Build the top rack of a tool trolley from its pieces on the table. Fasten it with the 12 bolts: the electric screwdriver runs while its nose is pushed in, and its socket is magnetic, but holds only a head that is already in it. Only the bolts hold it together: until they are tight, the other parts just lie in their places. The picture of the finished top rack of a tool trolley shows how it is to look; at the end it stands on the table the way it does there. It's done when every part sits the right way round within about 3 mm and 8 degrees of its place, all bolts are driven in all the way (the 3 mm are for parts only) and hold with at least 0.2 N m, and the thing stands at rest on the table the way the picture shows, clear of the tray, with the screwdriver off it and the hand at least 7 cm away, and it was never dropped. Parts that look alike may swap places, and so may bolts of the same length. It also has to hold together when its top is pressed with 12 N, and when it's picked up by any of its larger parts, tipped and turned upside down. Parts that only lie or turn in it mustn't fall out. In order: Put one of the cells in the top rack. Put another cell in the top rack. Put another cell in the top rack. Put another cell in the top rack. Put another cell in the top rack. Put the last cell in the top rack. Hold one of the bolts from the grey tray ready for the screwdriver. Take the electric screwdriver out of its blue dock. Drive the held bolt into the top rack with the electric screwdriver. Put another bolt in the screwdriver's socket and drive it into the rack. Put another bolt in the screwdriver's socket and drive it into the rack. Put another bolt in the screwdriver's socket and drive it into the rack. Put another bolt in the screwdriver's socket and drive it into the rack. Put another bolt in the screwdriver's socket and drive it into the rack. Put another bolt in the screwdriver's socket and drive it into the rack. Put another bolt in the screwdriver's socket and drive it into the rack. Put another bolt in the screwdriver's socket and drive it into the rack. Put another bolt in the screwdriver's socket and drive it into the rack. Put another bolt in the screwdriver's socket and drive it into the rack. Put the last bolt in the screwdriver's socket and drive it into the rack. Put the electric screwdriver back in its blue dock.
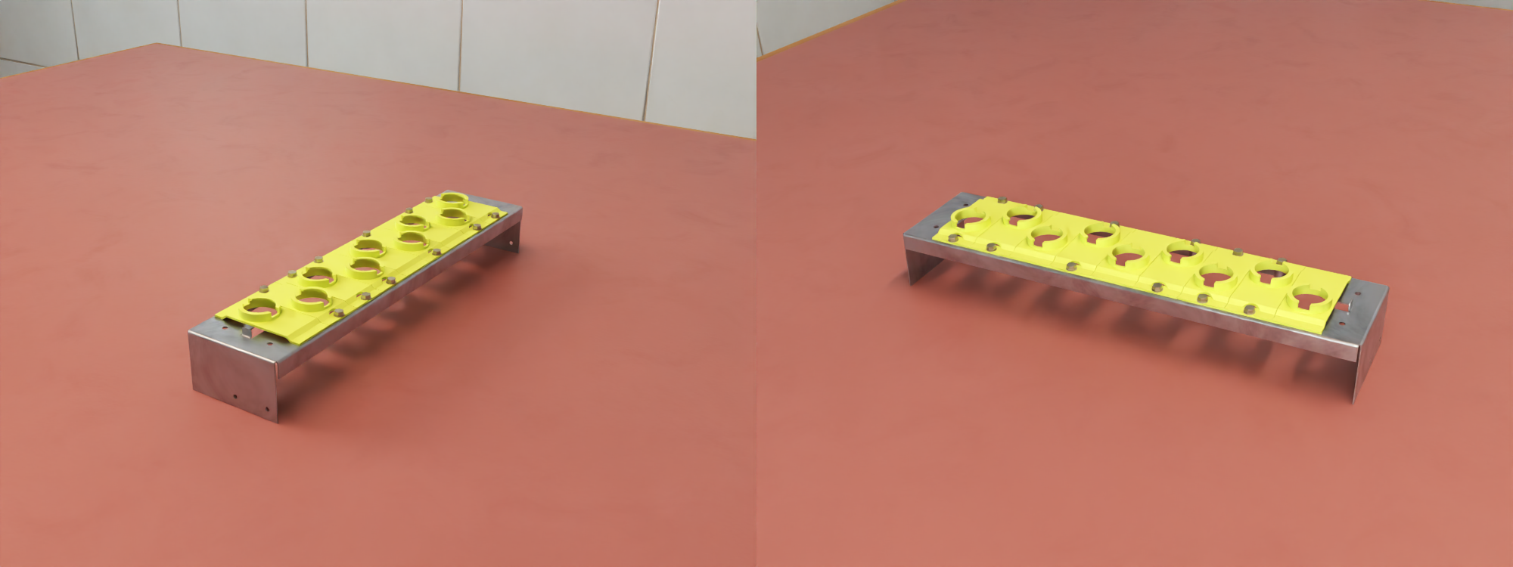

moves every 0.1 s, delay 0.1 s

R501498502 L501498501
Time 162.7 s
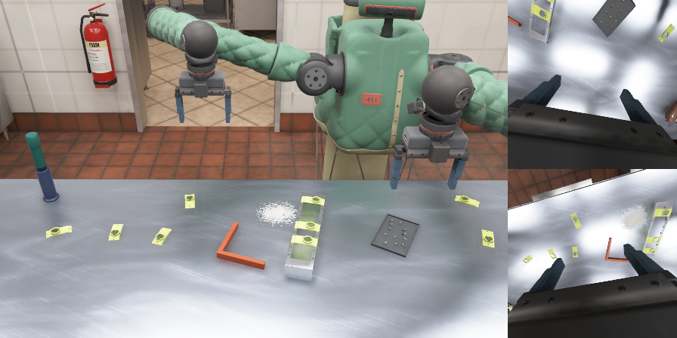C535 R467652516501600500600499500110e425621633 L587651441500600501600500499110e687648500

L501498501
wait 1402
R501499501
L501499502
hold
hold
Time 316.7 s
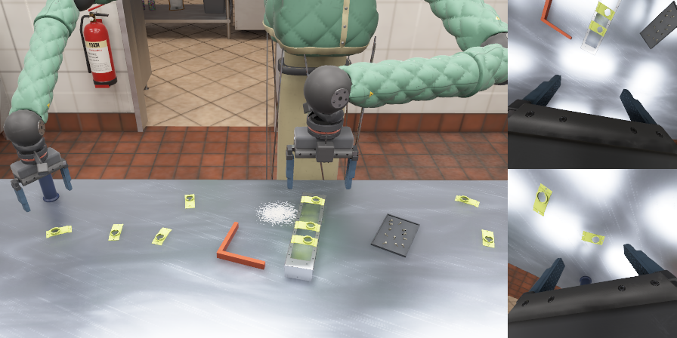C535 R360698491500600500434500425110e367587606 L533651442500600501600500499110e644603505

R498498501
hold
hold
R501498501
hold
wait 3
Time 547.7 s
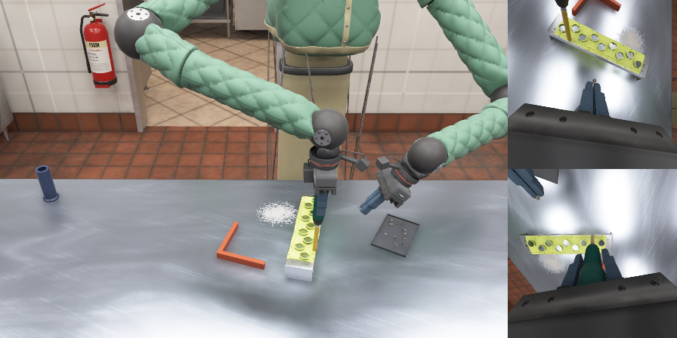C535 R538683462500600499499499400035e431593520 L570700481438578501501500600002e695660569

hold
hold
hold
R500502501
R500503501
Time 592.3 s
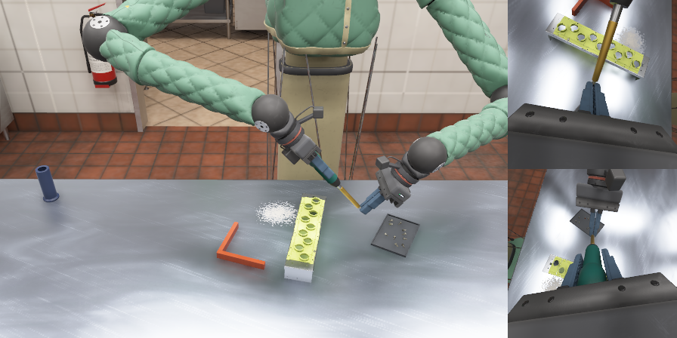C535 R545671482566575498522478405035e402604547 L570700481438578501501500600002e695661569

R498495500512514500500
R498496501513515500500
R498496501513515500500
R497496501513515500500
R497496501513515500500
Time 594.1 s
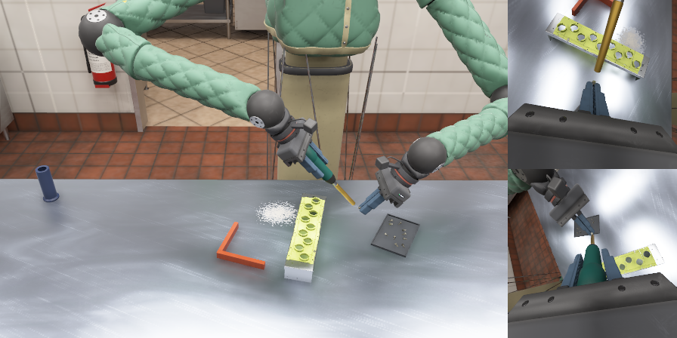C535 R542668482565576498466527410035e400601548 L570700481438578501501500600002e695661569

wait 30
R503500501
R506502501
R508503501
R508503500500501500500
R507503501 L501498501
R506502502
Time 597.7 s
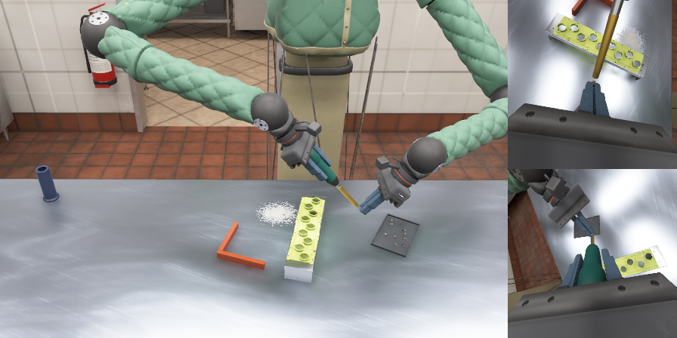C535 R545670481565576498466527410035e402603546 L570700481438578501501500600002e695660569

R505501502
R505501502
R505502501
R504502501
hold
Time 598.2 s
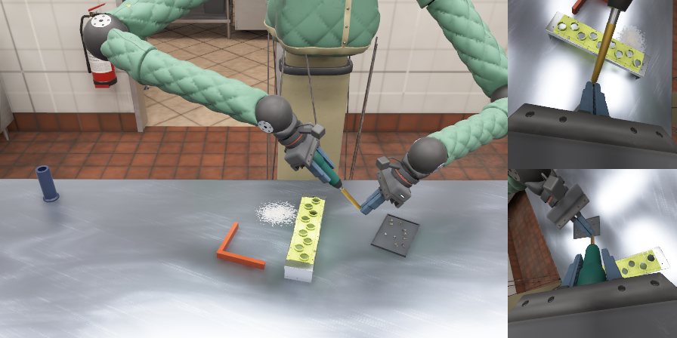C535 R546672481565576498466527410035e403604545 L570700481438579501501500600002e695660569

R503501502
R502500502499499500500
R501498502497497500500
R500498502489488500500
R500498502480478500500
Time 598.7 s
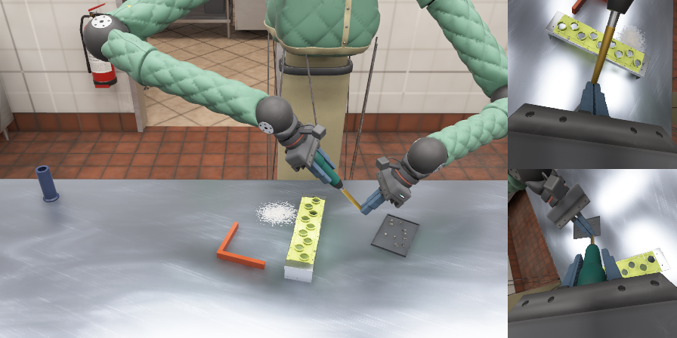C535 R546672482565576498467525409035e403604545 L570700481438579501501500600001e695660569

R501499502473469500500
R501499502471467500500e504504498
R501498502472468500500
R500497502476473500500
R499497502485484500500
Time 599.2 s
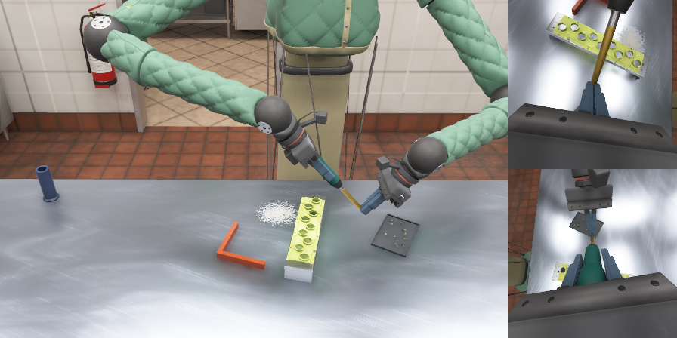C535 R546671482566575498520480404035e403605546 L570700481438578500501500600002e695660569

R499497501494493500500
hold
R500497501
hold
hold
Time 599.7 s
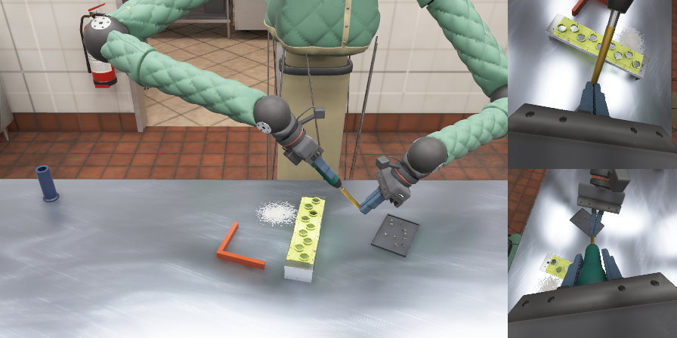C535 R546671482566575498530471409035e403605546 L570699481438578500501500600002e695660569

hold
hold
hold
hold
hold
hold
hold
R500497501499500500500
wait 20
L500500501500500500514
L500500501500500500508
hold
hold
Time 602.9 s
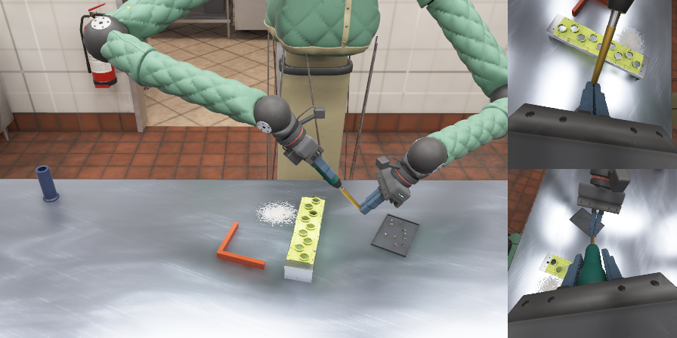C535 R546671482566575498530471409035e403605546 L570700481437578500500500600010e695660569

L501498501
R499497502 L502497501
R497495501 L505496502
R494493500501501502500 L508497502
R491493498502502505500 L512501503499501498500
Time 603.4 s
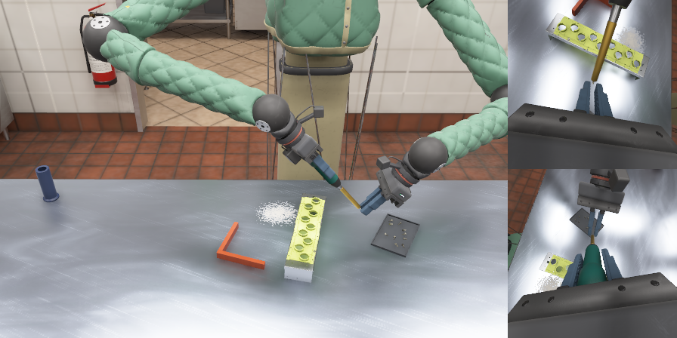C535 R545670482566575498530471409035e402604547 L571699481438578501501500600010e696660569

R487493494503504509500 L516508504497504495500
R484494491504506512500 L519514505495508492500
R482495487505508515500 L522519505492513486500
R482498486506509517500 L522521505490517481500
R483499485506510518500e518481477 L521522506490521478500
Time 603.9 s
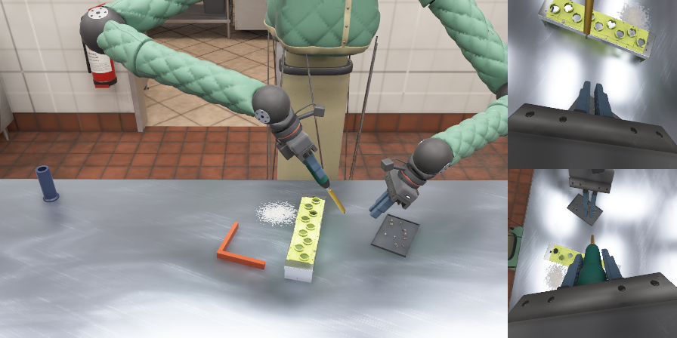C535 R537669477550587498525483405035e404596542 L580706483450587501515508599010e700655568

R483500485505511519500 L520522506491523476500
R484501486504511519500 L519522505492524476500
R485504487503510519500 L517521505495522478500
R486507488502510518500 L514518505497519481500e488492477
R487510489501510517500 L511514504499514485500
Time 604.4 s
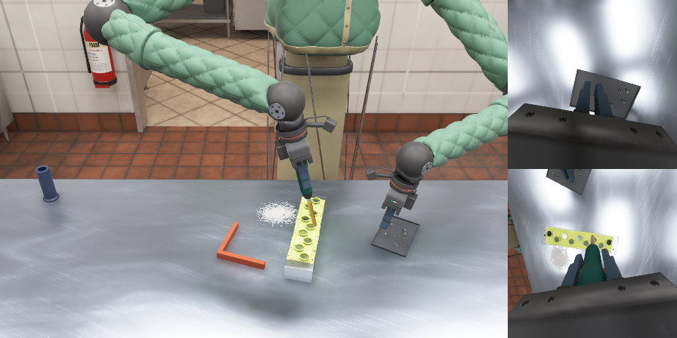C535 R528671469519598499510497401035e412588532 L589718485488599501555506583010e697650558

R489512491501508513500 L508510503499508491500
R492510493500506510500 L504505502500504496500
R495507497500504506500 L502501502
R498504500500502503500
hold
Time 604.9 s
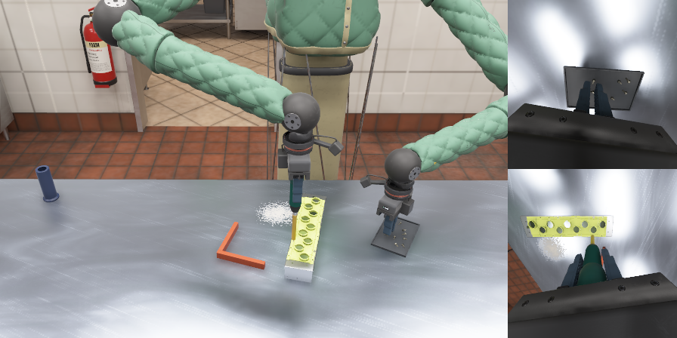C535 R524676465501600499499499400035e418587528 L592722486499600501564500577010e696649556

L499499501
hold
hold
hold
hold
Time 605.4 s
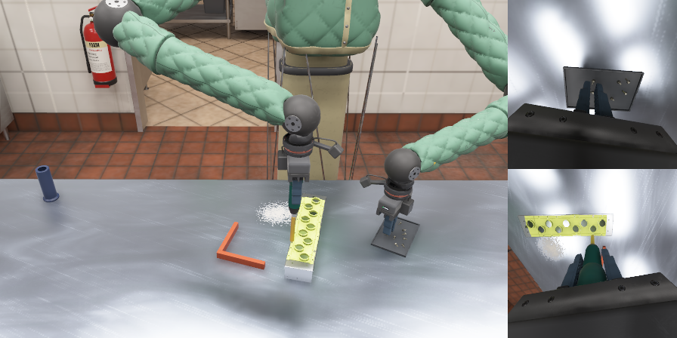C535 R524677465500600499499499400035e418588527 L591722486499600501564500577010e696649556

hold
hold
hold
hold
hold
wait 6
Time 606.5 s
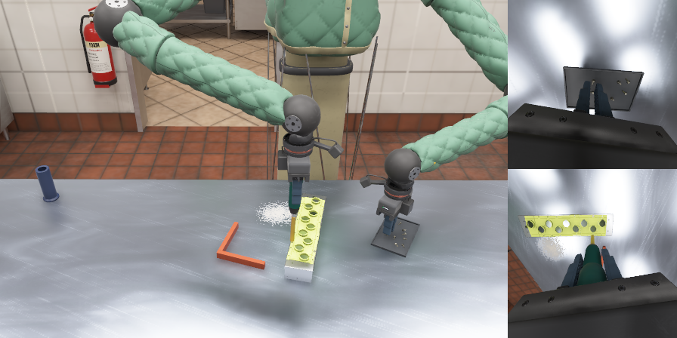C535 R524677465500600499499499400035e418588527 L591722486499600501564500577010e696649556

hold
hold
hold
hold
hold
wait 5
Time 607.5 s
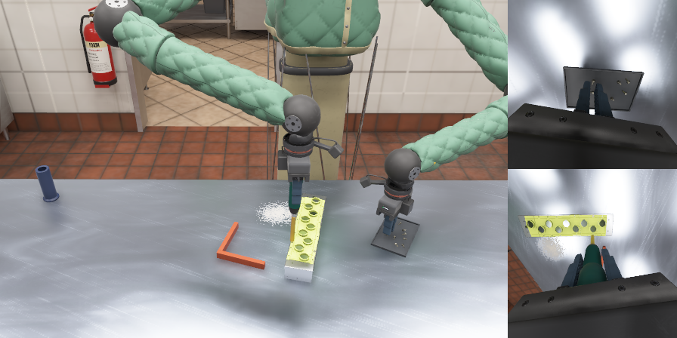C535 R524677465500600499499499400035e418588527 L591722486499600501564500577010e696649556

hold
hold
hold
hold
hold
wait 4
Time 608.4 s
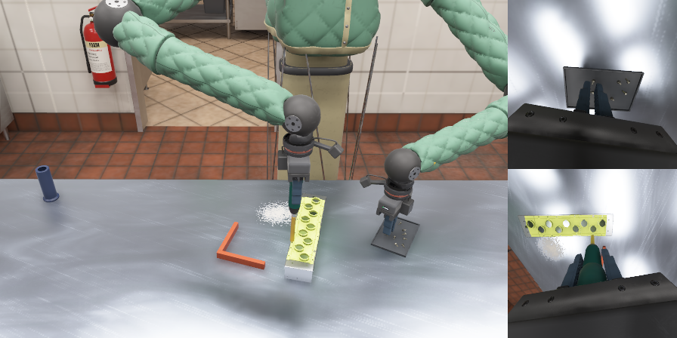C535 R524677465500600499499499400035e418588527 L591722486499600501564500577010e696649556

hold
hold
hold
hold
hold
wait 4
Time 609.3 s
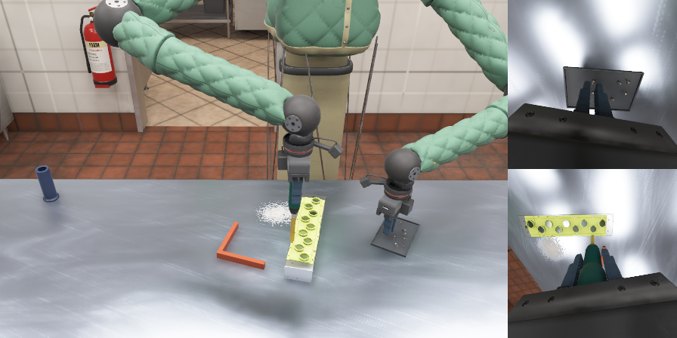C535 R524677465500600499499499400035e418588527 L591722486499600501564500577010e696649556

hold
hold
hold
hold
hold
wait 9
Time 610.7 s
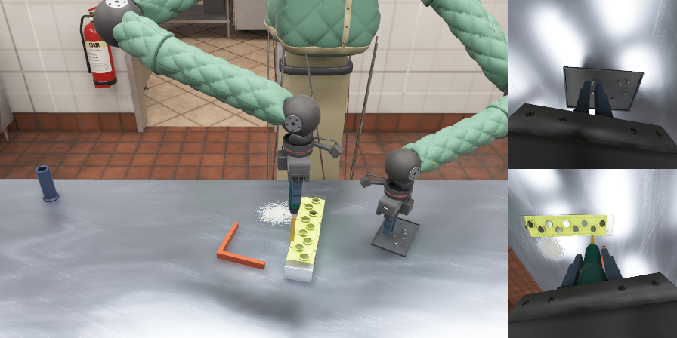C535 R524677465500600499499499400035e418588527 L591722486499600501564500577010e696649556

hold
hold
hold
hold
hold
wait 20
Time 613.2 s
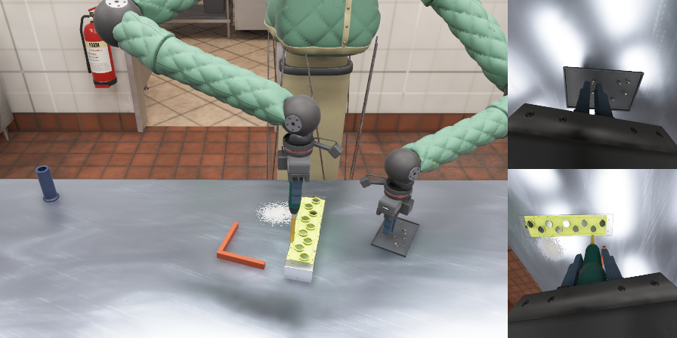C535 R524677465500600499499499400035e418588527 L591722486499600501564500577010e696649556

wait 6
R499499501 L501500501
R499502500 L501502501500502500500
R499504500 L500504502
R499504500 L500505502500502500500
R499503500 L500506502500502500500
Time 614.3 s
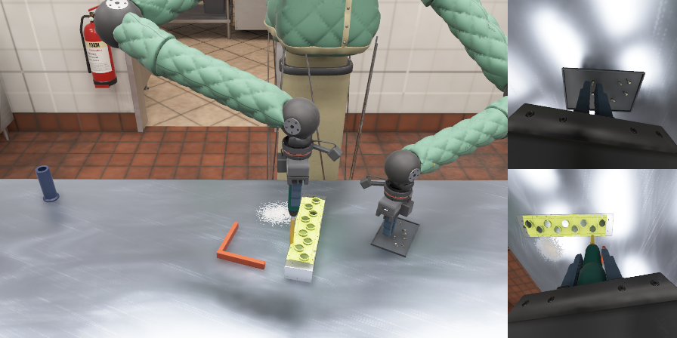C535 R523679465500600499499499400035e418589527 L592724486499600501566500576010e696649556

R500502500 L500505502
R501501500 L500503502
R501500500 L500502501499500500503
R501499501 L500500500499500500503
R502499503 L500499501500500500503
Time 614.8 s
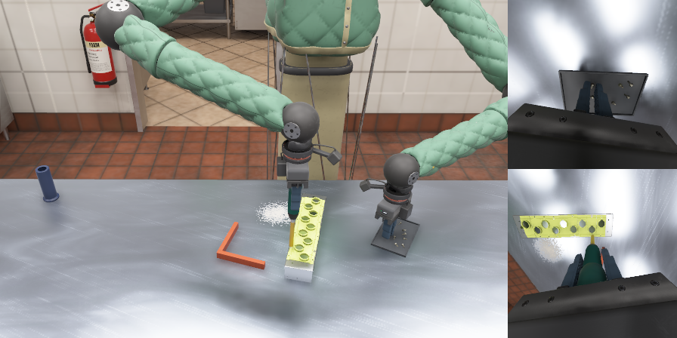C535 R523681464500600499499499400035e419590527 L592726487499600500566500575013e696650557

L500499501500500500494
R500499503
R498499502
Re504500497
R498499500
